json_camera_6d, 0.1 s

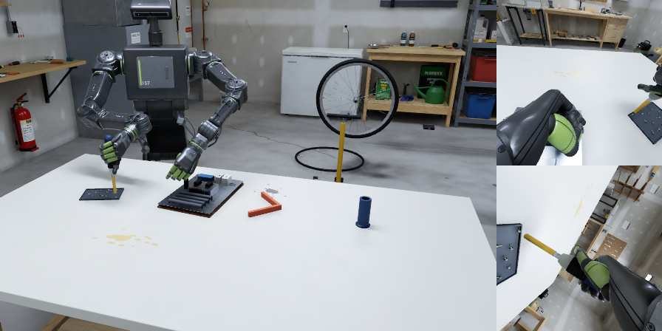R -549 -24 1581, -91 38 -16, 35 47 -81, 0, tips 64 97 77, 21 37 81, 5 34 74, -11 36 73, -28 41 72. L -292 41 1608, -63 67 40, 8 -45 89, 0, tips 21 -44 80, 17 -47 124, 6 -44 74, -10 -40 66, -22 -38 60. Base. Camera 1476, 0 -93 -36
{"right": {"position": [-0.549, -0.024, 1.581], "rotation": [0.234, 0.792, 0.565, 0.346, 0.475, -0.809], "gripper": 0.000, "thumb": [0.064, 0.097, 0.077], "index": [0.021, 0.037, 0.081], "middle": [0.005, 0.034, 0.074], "ring": [-0.011, 0.036, 0.073], "little": [-0.028, 0.041, 0.072]}, "left": {"position": [-0.292, 0.041, 1.608], "rotation": [-0.774, -0.591, -0.228, 0.082, -0.450, 0.889], "gripper": 0.000, "thumb": [0.021, -0.044, 0.080], "index": [0.017, -0.047, 0.124], "middle": [0.006, -0.044, 0.074], "ring": [-0.010, -0.040, 0.066], "little": [-0.022, -0.038, 0.060]}, "base": [0.000, 0.000, 0.000]}

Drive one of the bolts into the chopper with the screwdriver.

{"right": {"position": [-0.549, -0.024, 1.581], "rotation": [0.238, 0.790, 0.565, 0.346, 0.475, -0.809], "gripper": 0.000, "thumb": [0.064, 0.096, 0.080], "index": [0.021, 0.037, 0.078], "middle": [0.005, 0.036, 0.070], "ring": [-0.011, 0.037, 0.069], "little": [-0.028, 0.041, 0.070]}, "left": {"position": [-0.292, 0.041, 1.608], "rotation": [-0.774, -0.590, -0.228, 0.082, -0.451, 0.889], "gripper": 0.000, "thumb": [0.022, -0.044, 0.080], "index": [0.017, -0.047, 0.124], "middle": [0.006, -0.043, 0.075], "ring": [-0.010, -0.040, 0.065], "little": [-0.022, -0.038, 0.060]}, "base": [0.000, 0.000, 0.000]}
